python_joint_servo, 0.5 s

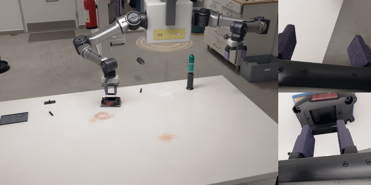R joints 39 68 -52 109 71 -86 -136, 438 -409 77, 0 0 -100, -15 -99 0, 42. L joints 73 71 -65 126 90 -100 62, 401 341 248, 0 0 -100, -14 99 0, 94. Torso joints 296. Base. Camera 2123 -390 948, -88 8 -46, 10 100 -2
right.servo_j([0.687, 1.192, -0.902, 1.906, 1.238, -1.508, -2.370])
right.gripper.move(0.042)
left.servo_j([1.266, 1.242, -1.131, 2.199, 1.578, -1.746, 1.079])
left.gripper.move(0.094)
torso.move(0.296)
base.move(0.000, 0.000, 0.000)

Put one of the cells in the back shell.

right.servo_j([0.651, 1.175, -0.918, 1.866, 1.207, -1.450, -2.389])
right.gripper.move(0.036)
